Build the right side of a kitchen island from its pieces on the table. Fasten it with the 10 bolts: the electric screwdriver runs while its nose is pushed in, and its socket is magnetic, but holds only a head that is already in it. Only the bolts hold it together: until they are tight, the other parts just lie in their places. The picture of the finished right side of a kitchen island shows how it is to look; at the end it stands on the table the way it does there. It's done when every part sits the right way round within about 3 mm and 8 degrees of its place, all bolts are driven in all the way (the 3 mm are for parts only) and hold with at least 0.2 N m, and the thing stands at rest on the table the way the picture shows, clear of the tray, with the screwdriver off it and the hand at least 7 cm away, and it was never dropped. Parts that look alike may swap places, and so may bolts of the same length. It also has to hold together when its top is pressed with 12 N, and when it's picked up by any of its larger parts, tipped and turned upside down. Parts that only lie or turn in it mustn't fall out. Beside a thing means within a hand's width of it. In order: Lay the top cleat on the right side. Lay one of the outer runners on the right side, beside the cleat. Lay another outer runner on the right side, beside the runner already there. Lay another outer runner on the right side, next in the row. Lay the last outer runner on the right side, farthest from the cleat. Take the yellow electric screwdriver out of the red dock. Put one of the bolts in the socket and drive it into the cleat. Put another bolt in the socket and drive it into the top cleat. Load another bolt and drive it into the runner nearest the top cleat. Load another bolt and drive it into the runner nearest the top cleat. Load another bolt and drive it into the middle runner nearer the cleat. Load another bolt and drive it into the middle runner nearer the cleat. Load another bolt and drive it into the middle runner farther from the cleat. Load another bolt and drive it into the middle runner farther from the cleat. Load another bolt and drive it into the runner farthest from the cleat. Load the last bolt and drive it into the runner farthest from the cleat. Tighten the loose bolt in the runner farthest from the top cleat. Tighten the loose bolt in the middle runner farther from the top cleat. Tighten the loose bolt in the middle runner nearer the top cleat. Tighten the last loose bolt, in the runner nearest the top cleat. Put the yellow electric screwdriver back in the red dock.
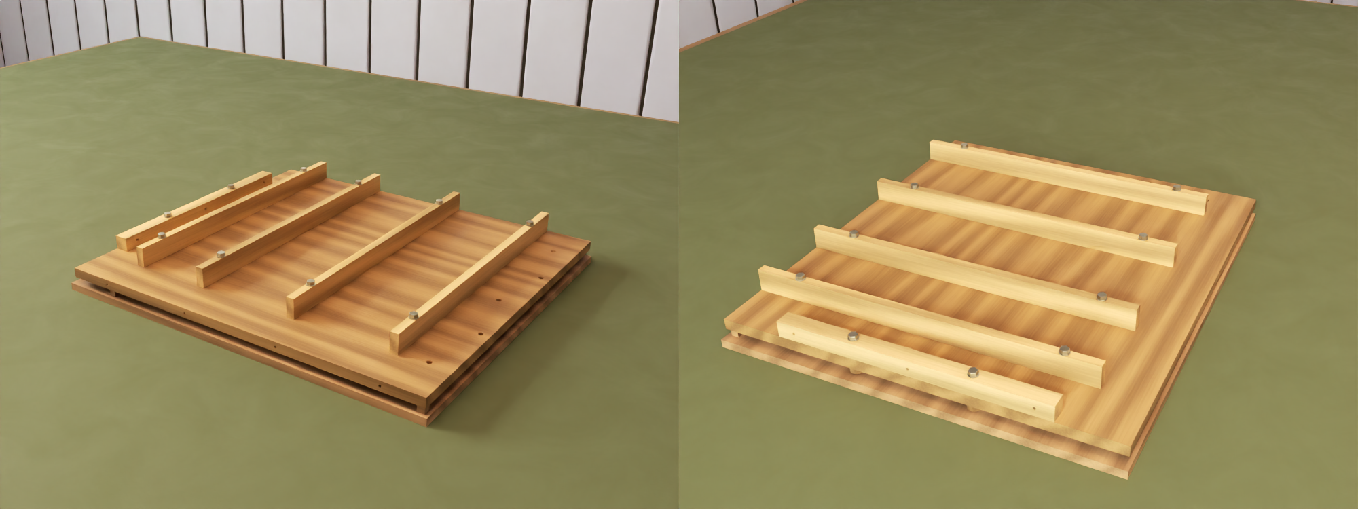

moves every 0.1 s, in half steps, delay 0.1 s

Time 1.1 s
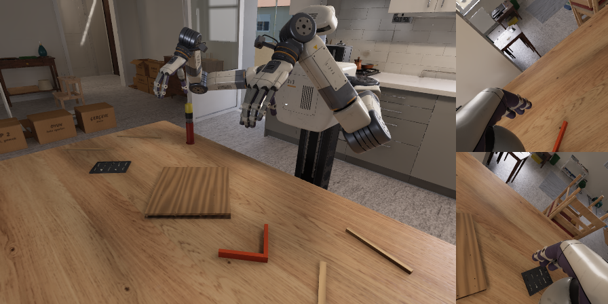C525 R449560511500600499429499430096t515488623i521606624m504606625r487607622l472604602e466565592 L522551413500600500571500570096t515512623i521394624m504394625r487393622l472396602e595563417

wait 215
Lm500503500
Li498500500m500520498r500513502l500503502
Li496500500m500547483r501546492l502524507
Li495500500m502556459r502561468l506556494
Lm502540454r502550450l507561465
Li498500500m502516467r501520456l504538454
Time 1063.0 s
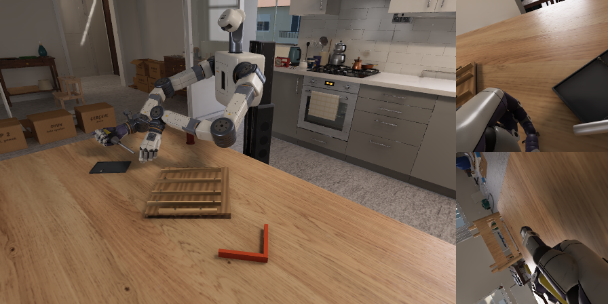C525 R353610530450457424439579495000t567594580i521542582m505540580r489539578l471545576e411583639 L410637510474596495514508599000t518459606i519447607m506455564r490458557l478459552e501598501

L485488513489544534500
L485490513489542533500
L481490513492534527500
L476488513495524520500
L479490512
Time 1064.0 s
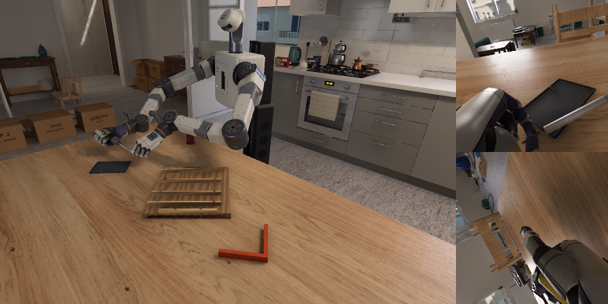C525 R353610530450457425439579495000t567594580i521542582m505540580r489539578l471545576e411583639 L402633515450586501541523588000t518459606i519447607m506455563r490457556l478458551e510598498

hold
hold
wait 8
Lt501493496i501507496m500501501
L499500502t501489493i502510493
L497500503t501488493i502511493
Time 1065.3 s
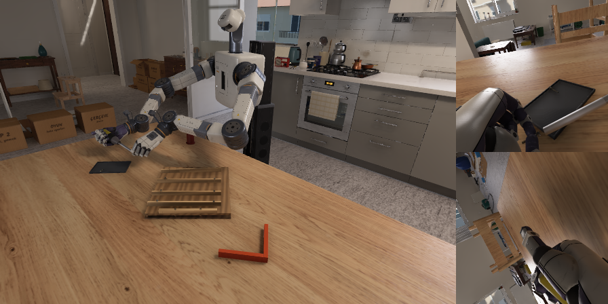C525 R353610530450457424439579495000t567594580i521542582m505540580r489539578l471545576e411583639 L402632515450586500540523589000t518459606i519447607m506455563r490457556l478458551e510598498

L494498504e492496498
L494496504t502488493m500499500
L493496506i502512492
L492496507m500500499
L490496508
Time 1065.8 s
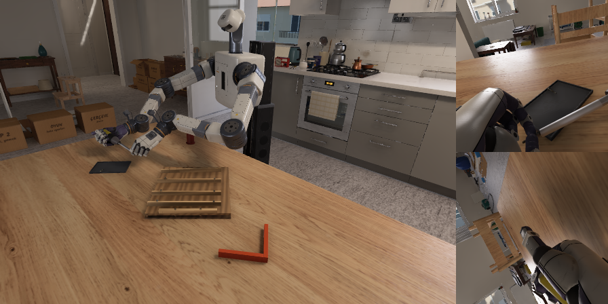C525 R353610530450457425439579495000t567594580i521542582m505540580r489539578l471545576e410583639 L400632516450587501540523589000t518459606i520447607m506455563r490457556l478458551e508598498

L489496510499502502500
L489496510
L489496510
L487496509
L487494509500500500500
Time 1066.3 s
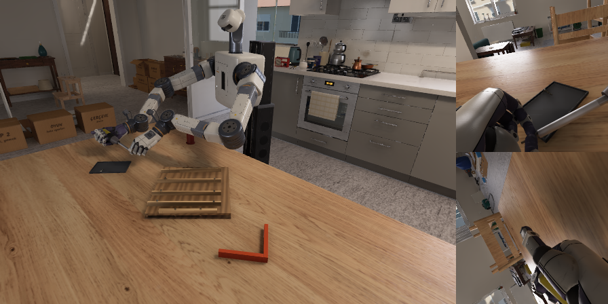C525 R352609531451457424439579495000t567594580i521542582m505540580r489539578l471545576e410583639 L399632518450586500541523588000t517459606i519447608m506455562r490457556l478458551e506598499

hold
hold
hold
hold
hold
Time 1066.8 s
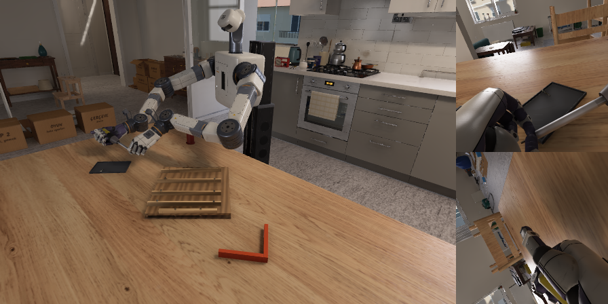C525 R352609531451457424439579495000t567594580i521542582m505540580r489539578l471545576e410582640 L398632518450587500541523588000t517459606i519447608m506455562r490457556l478458551e505599500

hold
hold
hold
hold
hold
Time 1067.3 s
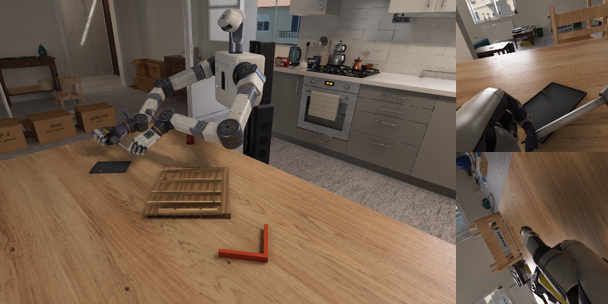C525 R352609531451457424439579495000t567594580i521542582m505540580r489539578l471545576e410583640 L398632518450587500541523588000t517459606i519447608m506455562r490457556l478458551e505599500

hold
L498496504t503490494i502510493
L502498501t503491495i502509494
L505498498t503492496i502508495
L508500497t503493496
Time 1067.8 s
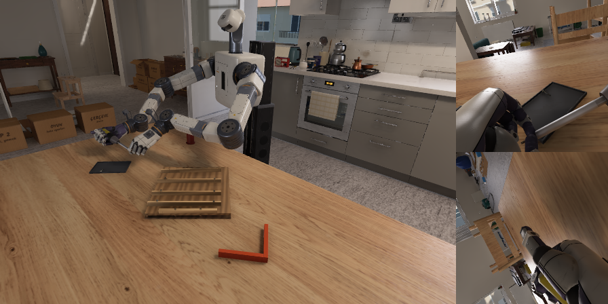C525 R352609531451457424439579495000t567594580i521542582m505540580r489539578l471545576e410583639 L398632518450586500541523588000t517459606i519447608m506455562r490457556l478458551e506599499

L506500496t501496498i500504498
L505500498t498500500i496500500
Lt499502500i496498500
L505500498t500504500i499495500
L510496498t500508500i499492500m500501503r500501502l500501501
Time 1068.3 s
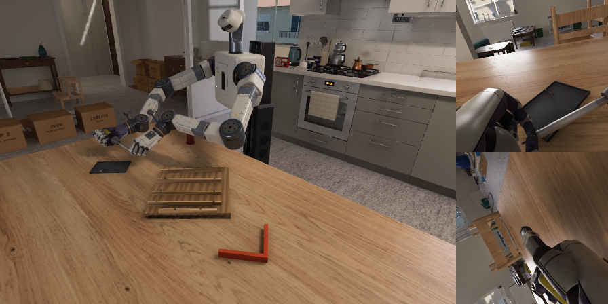C525 R353610530451457424439579495000t567594580i521541582m505540580r489539578l471545576e410583639 L400632517450586500541523588000t517460606i519446608m506455562r490457556l478458551e508598499

L514488498m500501507r500502504l501503503
L514484498t500504500m500502507r500501503l500501503
Lm500501507r500503504l501501505
Lm500500505r500501505
Lm500500502l501501504
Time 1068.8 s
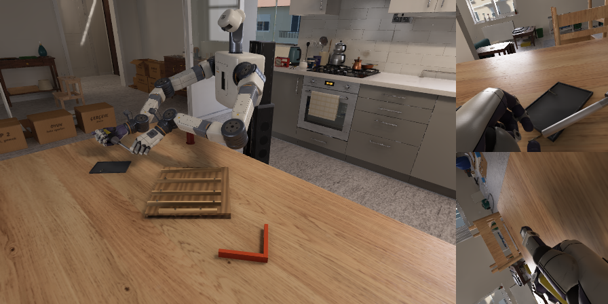C525 R353610530450457424439579495000t567594580i521541582m505540580r489539578l471545576e411583639 L402630516450586500541523588004t518467606i518438608m506457571r490460561l478460556e509597497

Lm500499502r500499503
Lm500499502r500500502
Ll500500501
hold
hold
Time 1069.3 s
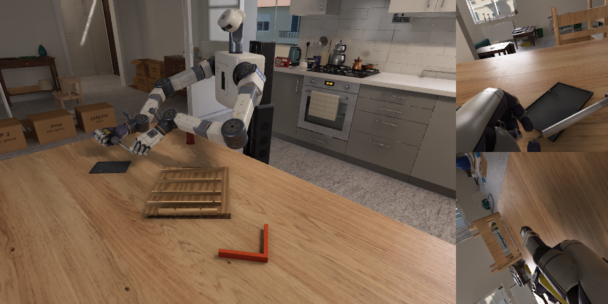C525 R353610530450457424439579495000t567594580i521541582m505540580r489539578l471545576e411583639 L402630516450586500541523588005t518467606i518438608m506456574r490460566l479461559e509597497

hold
hold
hold
hold
hold
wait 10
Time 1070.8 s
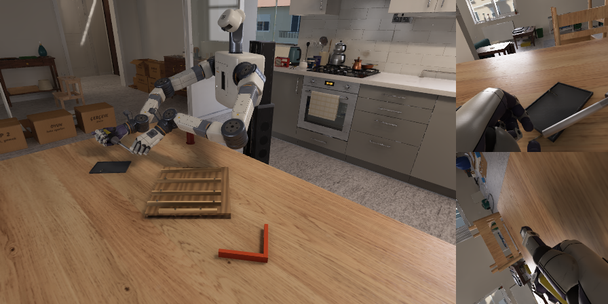C525 R353610530450457424439579495000t567594580i521541582m505540580r489539578l471545576e411583639 L402630516450586500541523588005t518467606i518438608m506456574r490460566l479461559e509597497

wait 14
R505494498502498501500 L504496500
R518480491504496511500 L512486499
R535464481509494524500e497482492 L520478494499504497500
R555448472513490539500 L526476486496514489500
R568438468516486547500 L529482476493522481500i500501500
